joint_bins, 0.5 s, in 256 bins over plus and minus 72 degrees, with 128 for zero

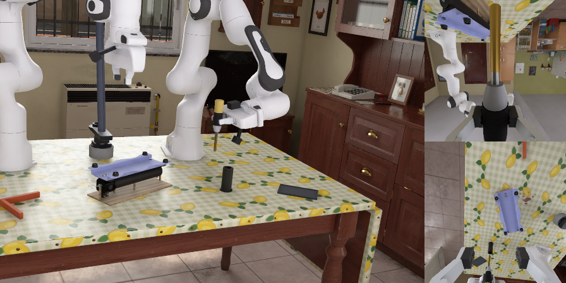R joints 32 -6 0 113 0 73 -68, 509 -82 419, 0 -1 -100, -98 -18 0, 56. L joints -23 2 6 143 71 90 -146, 480 282 272, 2 -98 -19, 100 2 0, 31. Camera 2086 -572 699, -85 44 -27, 44 89 9

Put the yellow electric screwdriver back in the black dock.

125 122 124 135 127 127 121 179 116 145 127 118 112 133 118 1
